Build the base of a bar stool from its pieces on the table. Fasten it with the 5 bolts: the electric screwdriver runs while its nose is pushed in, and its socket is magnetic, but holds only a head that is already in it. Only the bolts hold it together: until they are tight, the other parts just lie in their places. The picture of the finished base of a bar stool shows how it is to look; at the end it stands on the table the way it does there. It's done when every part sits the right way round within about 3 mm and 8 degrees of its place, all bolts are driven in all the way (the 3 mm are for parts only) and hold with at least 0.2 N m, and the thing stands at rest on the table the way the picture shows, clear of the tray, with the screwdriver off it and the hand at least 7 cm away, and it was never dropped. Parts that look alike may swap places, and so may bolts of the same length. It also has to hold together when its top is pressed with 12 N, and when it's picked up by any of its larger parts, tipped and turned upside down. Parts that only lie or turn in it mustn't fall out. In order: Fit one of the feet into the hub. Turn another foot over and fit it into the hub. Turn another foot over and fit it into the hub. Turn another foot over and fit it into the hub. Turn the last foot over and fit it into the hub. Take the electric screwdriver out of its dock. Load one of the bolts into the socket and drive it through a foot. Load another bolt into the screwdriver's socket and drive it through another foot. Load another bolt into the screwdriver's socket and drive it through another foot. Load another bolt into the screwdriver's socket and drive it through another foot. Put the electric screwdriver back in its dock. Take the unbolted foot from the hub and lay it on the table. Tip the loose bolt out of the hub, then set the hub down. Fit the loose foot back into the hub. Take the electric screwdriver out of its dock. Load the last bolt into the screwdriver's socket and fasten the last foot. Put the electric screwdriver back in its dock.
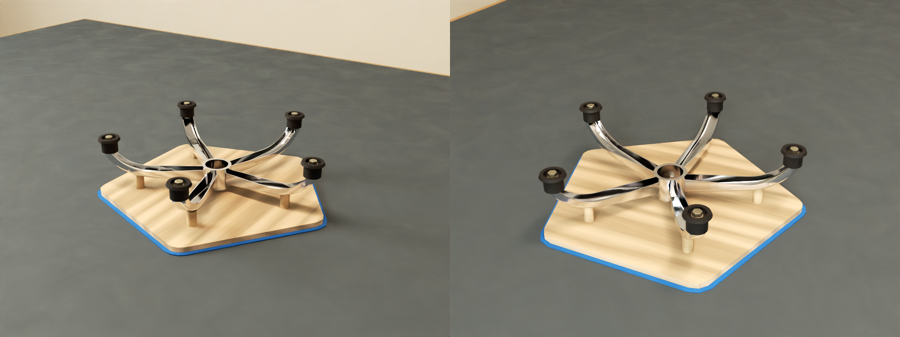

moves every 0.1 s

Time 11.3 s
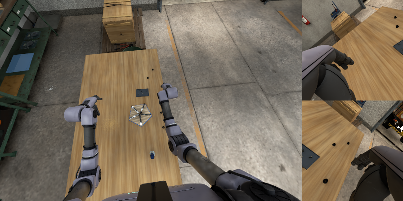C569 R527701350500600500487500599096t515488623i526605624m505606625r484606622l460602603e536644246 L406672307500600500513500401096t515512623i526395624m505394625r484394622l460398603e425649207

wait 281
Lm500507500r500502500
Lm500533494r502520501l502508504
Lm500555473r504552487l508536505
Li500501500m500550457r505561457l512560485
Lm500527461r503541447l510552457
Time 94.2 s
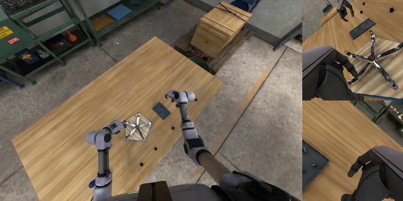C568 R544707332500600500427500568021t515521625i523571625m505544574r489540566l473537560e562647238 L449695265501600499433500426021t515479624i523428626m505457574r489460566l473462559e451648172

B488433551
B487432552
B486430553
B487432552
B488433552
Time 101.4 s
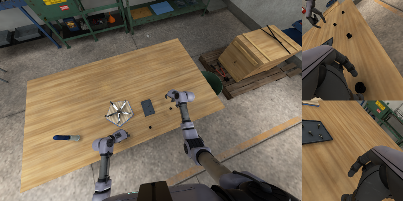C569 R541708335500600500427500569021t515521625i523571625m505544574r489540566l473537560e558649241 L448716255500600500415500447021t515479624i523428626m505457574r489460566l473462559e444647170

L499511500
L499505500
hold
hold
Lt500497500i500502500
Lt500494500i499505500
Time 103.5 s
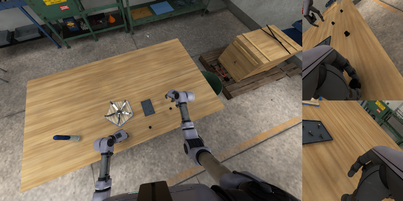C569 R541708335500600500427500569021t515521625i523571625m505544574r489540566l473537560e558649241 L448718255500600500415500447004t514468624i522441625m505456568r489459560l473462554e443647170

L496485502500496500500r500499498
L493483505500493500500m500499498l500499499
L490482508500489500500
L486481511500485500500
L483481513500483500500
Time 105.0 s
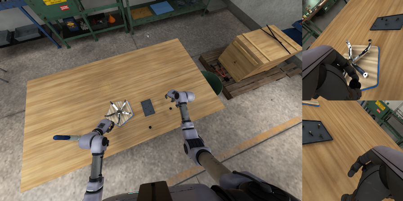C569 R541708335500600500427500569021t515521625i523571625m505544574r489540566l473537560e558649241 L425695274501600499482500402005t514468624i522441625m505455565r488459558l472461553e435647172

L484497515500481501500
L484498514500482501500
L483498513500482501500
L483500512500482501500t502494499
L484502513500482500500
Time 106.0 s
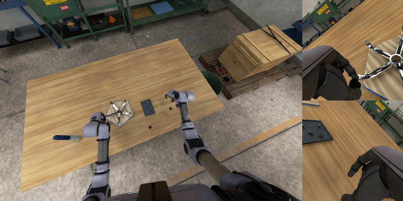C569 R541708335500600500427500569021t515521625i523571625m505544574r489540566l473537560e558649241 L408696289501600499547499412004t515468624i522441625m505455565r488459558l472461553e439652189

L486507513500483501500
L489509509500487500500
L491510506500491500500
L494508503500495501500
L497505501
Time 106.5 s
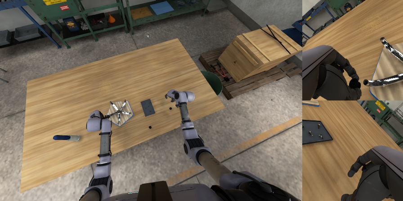C569 R541708335500600500427500569021t515521625i523571625m505544574r489540566l473537560e558649241 L402700294500600499565499424004t515468624i522441625m505455565r488459558l472461553e440653196

L499502500500499500500
hold
hold
hold
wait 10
L501501501500500501500
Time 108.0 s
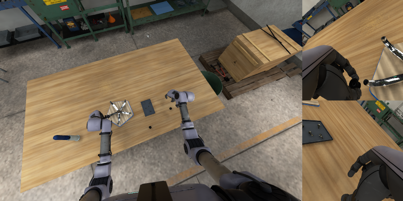C569 R541708335500600500427500569021t515521625i523571625m505544574r489540566l473537560e558649241 L402701294501600499566499425004t515468624i522441625m505455565r488459558l472461553e440653197

L503504504501500504500
L505506507501500507500
L507507509501500508500
L506507508501500506500
L504507504501500503500
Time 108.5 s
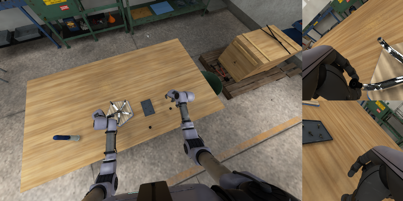C569 R541708335500600500427500569021t515521625i523571625m505544574r489540566l473537560e558649241 L404704297490600500565507425004t515468624i522441625m505455565r488459558l472461553e446653200

L501506500t501495499
L500504500
hold
L499500501
L499500501
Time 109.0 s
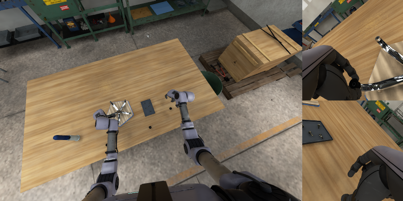C569 R541708335500600500427500569021t515521625i523571625m505544574r489540566l473537560e558649241 L404706297490599501565508425004t515468624i522441625m505455565r488459558l472461553e447653200

L499500501
hold
L499501500
hold
L500501500
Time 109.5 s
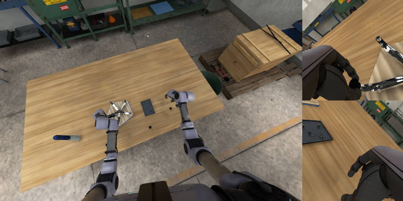C569 R541708335500600500427500569021t515521625i523571625m505544574r489540566l473537560e558649241 L404706298490599501565508425004t515468624i521441625m505455565r488459558l472461553e446653200

Li500504499
hold
hold
hold
hold
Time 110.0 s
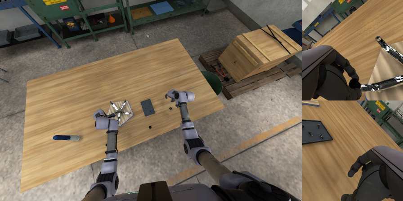C569 R541708335500600500427500569021t515521625i523571625m505544574r489540566l473537560e558649241 L404706298490599501565508425004t515468624i522441625m505455565r488459558l472461553e447653200

hold
hold
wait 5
L500502500
L500504500
L500505500
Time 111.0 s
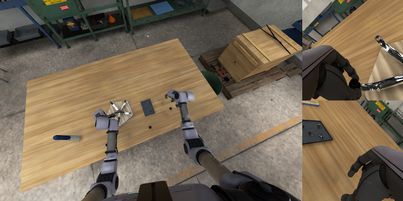C569 R541708335500600500427500569021t515521625i523571625m505544574r489540566l473537560e558649241 L404707297490599501565507425004t515468624i522441625m505455565r488459558l472461553e447653200

L500504500
L499503500t501498499i500502499
L499501500t500501500i500499500
hold
Li500499500
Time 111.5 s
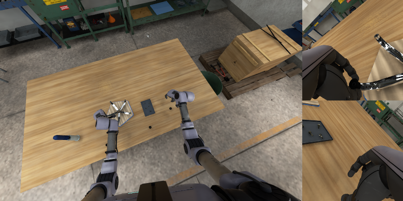C569 R541708335500600500427500569021t515521625i523571625m505544574r489540566l473537560e558649241 L404708297490599501565508425006t514469624i522440625m505455565r488459558l472461553e446653200

Lt500501500i500498500
Lt500502500i500497500
Lt500506500i500494500m500500501r500500501l500500501
Lt500509500i501491500m500501505r500501504l500501504
Lt501507500i501492500m500500506r500501505l500501504
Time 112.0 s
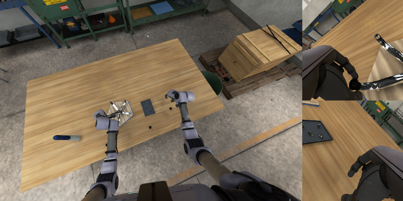C569 R541708335500600500427500569021t515521625i523571625m505544574r489540566l473537560e558649241 L404708297490599501565508425015t514475624i522434625m505456567r488459560l473461554e446653200

Lm500500506r500501505l500501504
Lm500500504r500500504l500501503
Lm500501503
Lr500500501
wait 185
R501500499 L500499500
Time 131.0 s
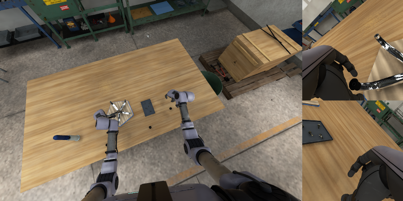C569 R541708335500600500427500569021t515521625i523571625m505544574r489540566l473537560e558649241 L404708297490599501565508425021t515479624i523429625m505457574r489460566l473462559e446653200

L500496500
R503500497 L501492500
R504499496 L502489500500500499500
R504500496500499499500 L505487500501501495500
R503500497 L508486501502501491500
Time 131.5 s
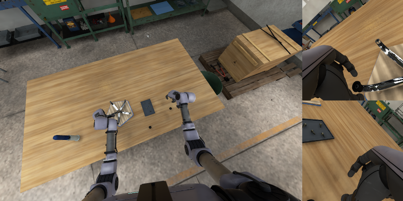C569 R543708334500600500427500568021t515521625i523571625m505544574r489540566l473537560e559649240 L406703297494600502565505424021t515479624i523429625m505457574r489460566l473462559e446653199

R502500499 L511486502503501488500
R501500500 L514490502503501485500t500501500i500498500
L516492502503502483500t500504500i501496500
L515492502503502482500
L515492502503502482500
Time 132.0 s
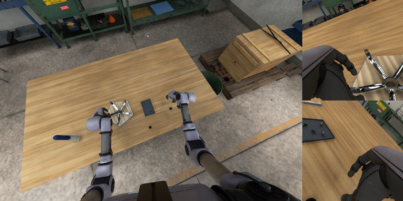C569 R543708334500600500427500568021t515521625i523571625m505544574r489540566l473537560e559649239 L415698299523597508563491423026t515482624i523425625m505457574r489460566l473462559e442653197

L515492501503502482500
L516492501503502482500
L516492502503502482500
L517492503503501482500
L517493504503501482500
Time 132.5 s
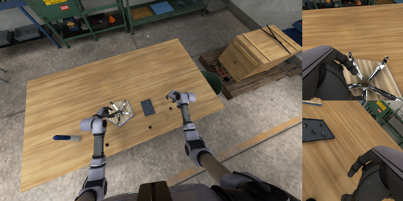C569 R543708334500600500427500568021t515521625i523571625m505544574r489540566l473537560e559649239 L425693300553584512555477420026t515483624i523425625m505457574r489460566l473462559e434652195

L516494503503502481500
L514494502503502482500
L514494502503501482500
L516494503503501482500
L517495503504502482500
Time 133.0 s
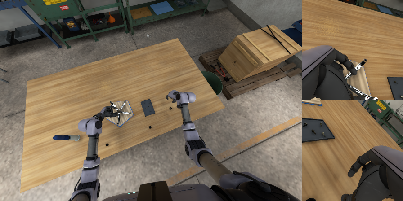C569 R543708334501600500427500568021t515521625i523571625m505544574r489540566l473537560e559649239 L434689302577562514543465417026t515483624i523425625m505457574r489460566l473462559e426650193

L517495503504502482500
L517495502503501482500
L518493502503501482500
L518493502503502482500
L517494502503502482500
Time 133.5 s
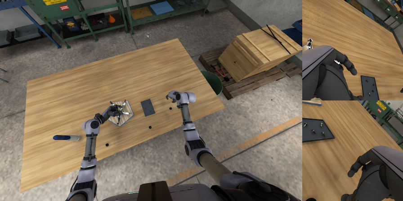C569 R543708334501600500427500568021t515521625i523571625m505544574r489540566l473537560e559649239 L445684303593533514527458413026t515483624i523425625m505457574r489460566l473462559e423649193

L518494503503501482500
L518494503504501483500
L517494503504501484500
L514495503503501486500
L510497502502501489500
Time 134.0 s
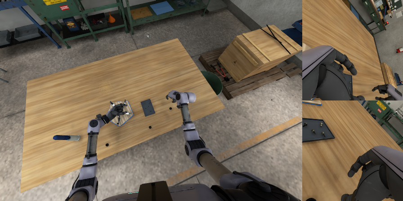C569 R543708334501600500427500568021t515521625i523571625m505544574r489540566l473537560e559649239 L453680304599504513514458410026t515483624i523425625m505457574r489460566l473462559e423649196

L506498501501501494500
L503499501500501497500
hold
hold
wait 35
R500500499
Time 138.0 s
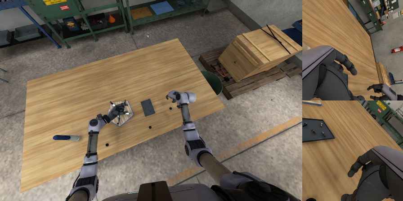C569 R543708334500600500427500568021t515521625i523571625m505544574r489540566l473537560e559649239 L455680305599500512511458410026t515483624i523425625m505457574r489460566l473462559e424649197

R501501495500502500500
R502502489500504500500
R503505477500507500500
R504507469500510500500
R504511469500510501500
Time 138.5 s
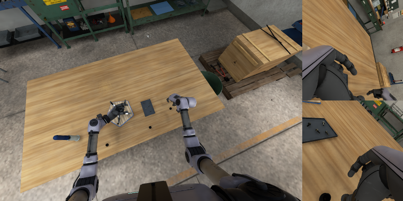C569 R544710325500600500434500575021t515521625i523571625m505544574r489540566l473537560e559652229 L455680305599500512511458410026t515483624i523425625m505457574r489460566l473462559e424649197

R503514475500508501500
R502516487500504500500
R501517495
R501514499 L500500500
R501508501
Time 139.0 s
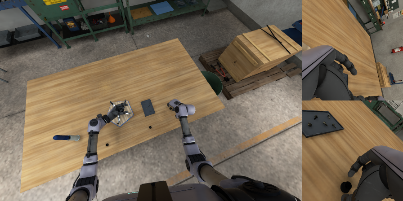C569 R545718318500600500440500580021t515521625i523571625m505544574r489540566l473537560e559653222 L454680305599500512511458410026t515483624i523425625m505457574r489460566l473462559e424649197

R501504500
R500501500
hold
Rt500504500
Rt500507500i500497501
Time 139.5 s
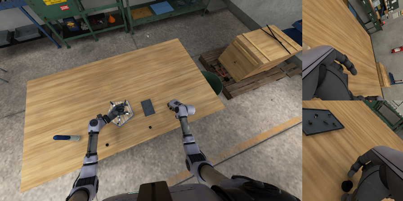C569 R545718318500600500440500580019t515523625i523571625m505544574r489540566l473537560e559653222 L455680304599500512511458410026t515483624i523425625m505457574r489460566l473462559e424649197

hold
Rt500506500i500496500
Rt500505500i500494500
Rt500504500i500494500
Rt500504500i500494500
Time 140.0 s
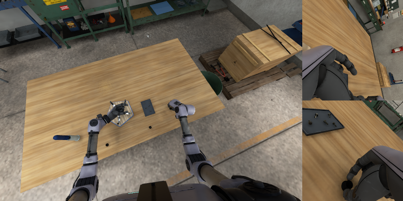C569 R545718318500600500440500580007t515532625i522564626m505544574r489540566l473537560e559653222 L455680304599500512511458410026t515483624i523425625m505457574r489460566l473462559e424649197

Rt500505500i500493500
Rt500505500i500494500
Rt500503499i500496499
Rt501507498i500493497m500500497r500500498l500500498
Rt501507497r500500497
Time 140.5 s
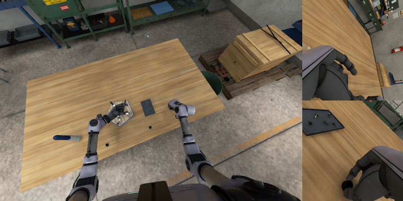C569 R545718318500600500440500580003t515533625i522560626m505544573r489540565l473537559e559653222 L455680304599500512511458410026t515483624i523425625m505457574r489460566l473462559e424649197

Rt501509497i499491497m500500497l500500497
Rm500500497r500500497
Rt502508498m500500497r500500497l500500498
Rm500500497l500500498
Rm500500497r500501498l500500498
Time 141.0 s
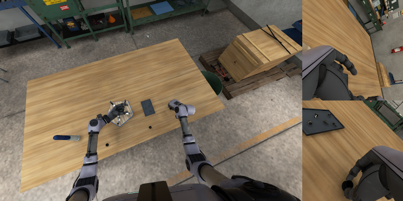C569 R545718318500600500440500580003t514534624i522560626m505544568r489540560l473537555e559653222 L455680304599500512511458410026t515483624i523425625m505457574r489460566l473462559e424649197

Rm500500497r500501498l500501498
hold
Rr500501499l500501499
Rl500501499
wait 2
Rm500501500
hold
R500498500 L502500501
R500495500 L506501501
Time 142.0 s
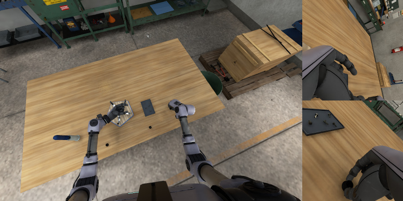C569 R545718318500600500440500580003t514534624i522560626m505545566r488542558l473539553e559653222 L455680305599500512511458410026t515483624i523425625m505457574r489460566l473462559e424649197

R499490500500500501500 L514501502
R497486499500500503500 L521500503
R494483498500499507500 L528500505
R490483498500498511500t503509498 L532501506
R486485497500498515500 L531501504
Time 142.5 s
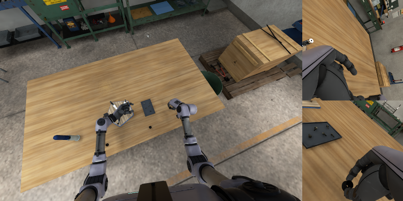C569 R542711318491600500439494579003t515534624i522560626m505545566r488542558l473539553e561653220 L466680306599500512511458410026t515483624i523425625m505457574r489460566l473462559e436652199

R482487497501497517500 L526501502
R482488497501497518500 L520501501
R482488497500497519500 L517500502
R482487498500497519500 L515500503
R481487498501497519500 L513500502
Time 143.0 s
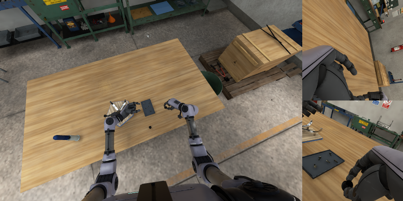C569 R532704316460592500440474576004t515534625i522560626m505545566r488542558l473539553e568652220 L477680308599500512511458410026t515483624i523425625m505457574r489460566l473462559e447653200

R481488498501497519500 L512499501
R481488498500497519500 L512499501
R481487498500497519500 L512499502
R481488497500498519500t501508498 L509499502
R481488496500498519500 L506499501
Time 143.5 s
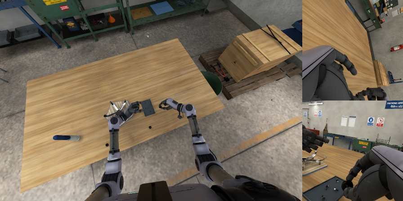C569 R521697315432574498448454572004t515534625i522560626m505545566r488542558l473539553e572652222 L483680308599500512511458410026t515483624i523425625m505457574r489460566l473462559e453653201

R481488496501497519500 L503500500
R481488497501497518500t502509498
R480489497500497518500
R478489497500497519500
R479489497501497519500
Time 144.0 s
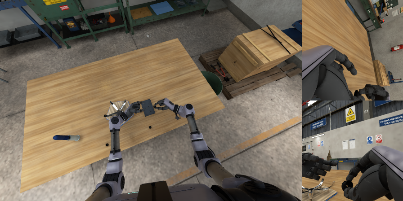C569 R509689313412547495463438569003t515534625i522560626m505545566r488542558l473539553e570652227 L484680308599500512511458410026t515483624i523425625m505457574r489460566l473462559e454653201

R479489497501497519500
R479489497500497518500
R478490497500497518500
R479491497501497517500
R478492498501497516500
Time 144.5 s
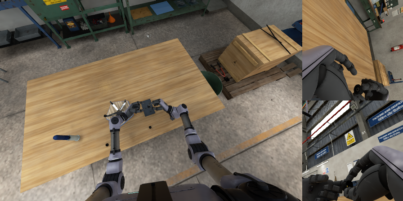C569 R497683311402516490482428567003t515534625i522560626m505545566r488542558l473539553e562650236 L484680308599500512511458410026t515483624i523425625m505457574r489460566l473462559e454653201

R479493498500498514500
R480494498500498510500
R483496497500499506500
R488499498
R492500498
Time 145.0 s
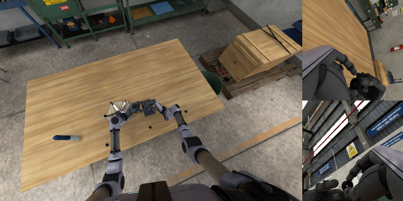C569 R488680310401500488492426566003t515534625i522560626m505545566r488542558l473539553e555648243 L484680308599500512511458410026t515483624i523425625m505457574r489460566l473462559e454653201

R497500499500499500500
Rt503509498
hold
hold
hold
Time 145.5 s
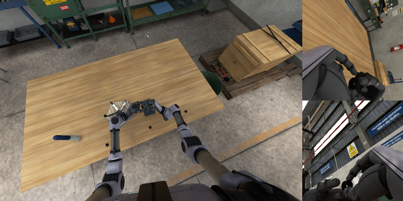C569 R487680309401500487491426566004t515534625i522560626m505545566r488542558l473539553e554648244 L484680308599500512511458410026t515483624i523425625m505457574r489460566l473462559e454653201

hold
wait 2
Rt501509497
L500500499t500496500i500502500
L498500498t500495500i500503500
L497501498t500495500i500504500
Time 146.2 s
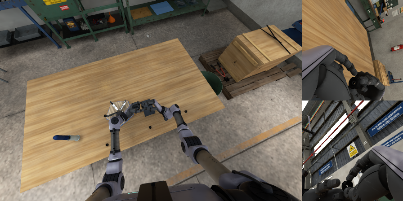C569 R487680309401500487491426566003t515534625i522560626m505545566r488542558l473539553e554648244 L484680308599500512511458410023t515480624i523427625m505457574r489460566l473462559e454653200

Lt500496500
Lt500497500i500503500
Rt503509498 Lt500497500i500503500
Lt500497500
Lt500497500i500503500
